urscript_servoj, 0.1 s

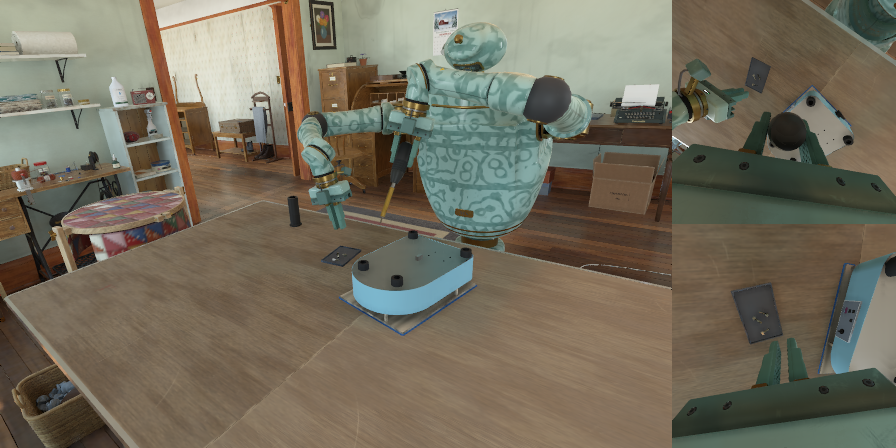R joints 102 52 -98 101 126 -90 65, 504 -230 122, -6 21 -98, -14 97 22, 11. L joints 115 6 -78 104 130 -106 -29, 401 -83 298, 13 -22 -97, -29 92 -25, 37. Torso joints 250. Base. Camera 1301 439 535, -71 -61 -37, -63 78 -8
servoj([1.7794, 0.9080, -1.7138, 1.7619, 2.2018, -1.5738, 1.1345]) # right
rq_move(230) # right
servoj([2.0053, 0.1086, -1.3678, 1.8102, 2.2732, -1.8560, -0.5043]) # left
rq_move(169) # left
set_torso([0.250])
set_base([0.000, 0.000, 0.0000])

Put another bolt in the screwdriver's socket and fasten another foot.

servoj([1.7476, 0.9010, -1.7150, 1.7734, 2.1489, -1.5987, 1.0160]) # right
servoj([2.0138, 0.1396, -1.3763, 1.8085, 2.2961, -1.8101, -0.4041]) # left
rq_move(192) # left
set_base([0.000, 0.000, -0.0001])
